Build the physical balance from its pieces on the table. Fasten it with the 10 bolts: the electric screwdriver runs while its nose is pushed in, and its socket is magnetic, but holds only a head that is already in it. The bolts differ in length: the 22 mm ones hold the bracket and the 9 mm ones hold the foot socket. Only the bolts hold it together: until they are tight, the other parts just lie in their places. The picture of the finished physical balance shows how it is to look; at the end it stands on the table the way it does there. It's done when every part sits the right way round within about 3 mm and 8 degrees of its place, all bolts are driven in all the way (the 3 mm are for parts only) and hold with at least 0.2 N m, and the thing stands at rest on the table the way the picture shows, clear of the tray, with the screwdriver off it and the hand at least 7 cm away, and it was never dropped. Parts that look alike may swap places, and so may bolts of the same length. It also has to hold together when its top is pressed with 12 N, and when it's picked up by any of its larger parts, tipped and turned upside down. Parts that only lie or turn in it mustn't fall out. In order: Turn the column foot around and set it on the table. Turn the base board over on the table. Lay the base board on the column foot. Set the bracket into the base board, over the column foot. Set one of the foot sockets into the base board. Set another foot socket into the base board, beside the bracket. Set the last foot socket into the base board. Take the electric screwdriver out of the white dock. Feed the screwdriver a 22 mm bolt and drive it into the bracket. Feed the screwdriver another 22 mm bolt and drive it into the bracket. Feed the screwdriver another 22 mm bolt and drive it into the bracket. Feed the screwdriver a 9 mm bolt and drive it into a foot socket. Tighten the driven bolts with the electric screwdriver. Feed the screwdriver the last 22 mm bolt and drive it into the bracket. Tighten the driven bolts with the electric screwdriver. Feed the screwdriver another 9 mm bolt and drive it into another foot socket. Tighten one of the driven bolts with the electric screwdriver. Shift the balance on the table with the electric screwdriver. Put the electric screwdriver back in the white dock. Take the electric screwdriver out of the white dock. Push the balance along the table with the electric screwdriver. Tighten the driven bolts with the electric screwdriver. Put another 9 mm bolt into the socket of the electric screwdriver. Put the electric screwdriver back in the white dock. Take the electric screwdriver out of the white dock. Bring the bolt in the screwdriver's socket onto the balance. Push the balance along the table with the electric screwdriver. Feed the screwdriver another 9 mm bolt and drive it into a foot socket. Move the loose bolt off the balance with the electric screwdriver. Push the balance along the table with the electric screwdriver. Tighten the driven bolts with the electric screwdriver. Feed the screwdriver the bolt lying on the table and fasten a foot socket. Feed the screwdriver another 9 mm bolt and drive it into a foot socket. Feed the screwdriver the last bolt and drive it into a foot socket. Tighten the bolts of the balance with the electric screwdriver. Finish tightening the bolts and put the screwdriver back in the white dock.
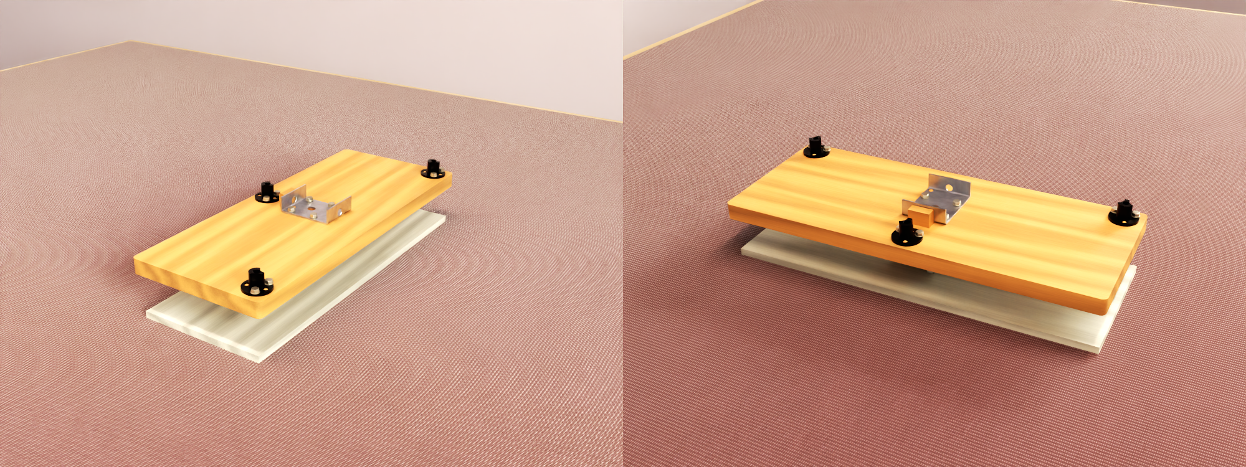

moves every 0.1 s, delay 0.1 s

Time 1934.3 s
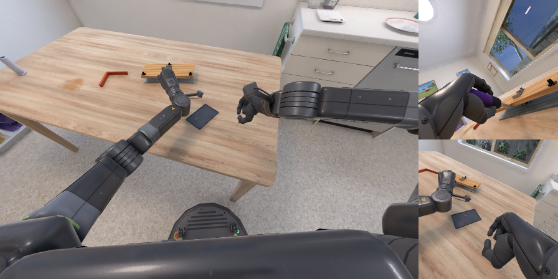C557 R526597335462592503503498600001t517535606i518559607m507543574r490540566l479539560e619547287 L448610410456550574522586454023t515475624i523438625m506437625r490457556l478458551e433599295 E497553

L497498505
L497498504
L498498504
L497498504
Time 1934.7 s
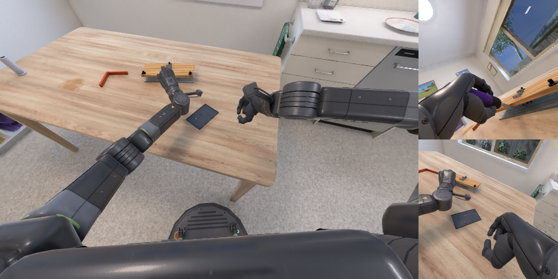C557 R526597335462592503503498600001t517535606i518559607m507543574r490540566l479539560e619547287 L447610412456551574522586454023t515475624i523438625m506437625r490457556l478458551e434598296 E497553

L497498505
L497498505i499507498
L498498505
L498498505
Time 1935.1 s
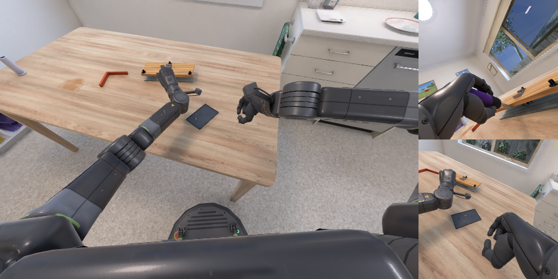C557 R526597335462592503503498600001t517535606i518559607m507543574r490540566l479539560e619547287 L446610414456550574522586454023t515475624i523438625m506437625r490457556l478458551e436597297 E497553

L497498504
L497498504
L497499505
L497498505
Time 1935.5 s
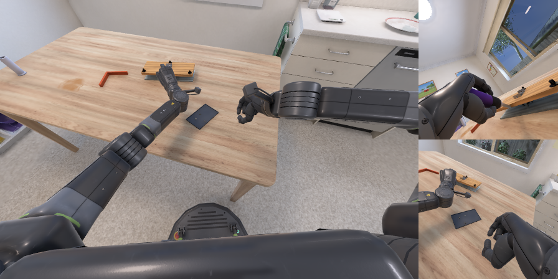C557 R526597335462592503503498600001t517535606i518559607m507543574r490540566l479539560e619547287 L445610417456550574522586454023t515475624i523438625m506437625r490457556l478458551e437595299 E497553

L497498505
L497498504
L498498502
Lm500508496
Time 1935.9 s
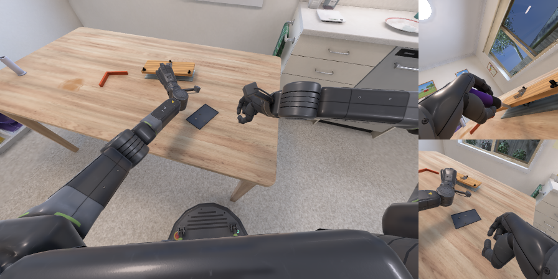C557 R526597335462592503503498600001t517535606i518559607m507543574r490540566l479539560e619547287 L445610419456550574522586454023t515475624i523438625m506437625r490457556l478458551e439593300 E497553

hold
hold
hold
L499499499
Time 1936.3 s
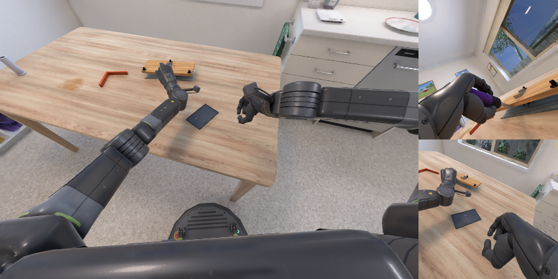C557 R526597335462592503503498600001t517535606i518559607m507543574r490540566l479539560e619547287 L444610419456550575521586454023t515475624i523437625m506436625r490457556l478458551e439593300 E497553

L498499501
L498498503
L498497503
Lm500509497
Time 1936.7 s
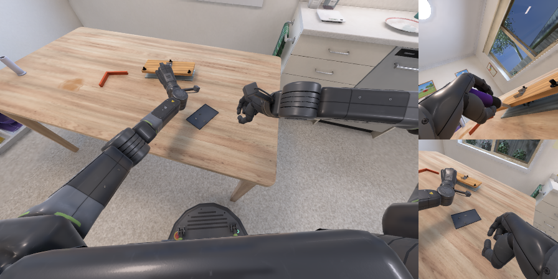C557 R526597335462592503503498600001t517535606i518559607m507543574r490540566l479539560e619547287 L444611420456550575521586454023t515475624i523437625m506436625r490457556l478458551e440592300 E497553

L499498500
hold
L499498499
hold
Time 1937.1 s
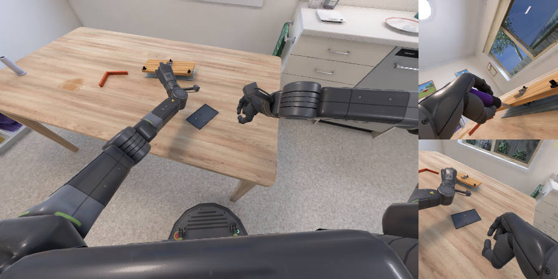C557 R526597335462592503503498600001t517535606i518559607m507543574r490540566l479539560e619547286 L444610420456550575521586454023t515475624i523437625m506436625r490457556l478458551e441591301 E497553

hold
hold
hold
Li499508497
